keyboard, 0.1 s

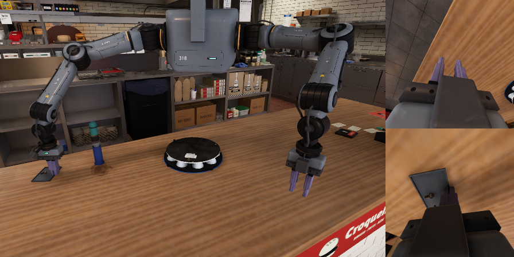R -626 582 900, 0 100 0, 100 0 6, 3. L 330 450 594, -4 100 -5, -78 0 63, 28. Base. Camera 597, 0 38 92, 100 0 0

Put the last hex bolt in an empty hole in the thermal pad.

R> s1 e2 x2
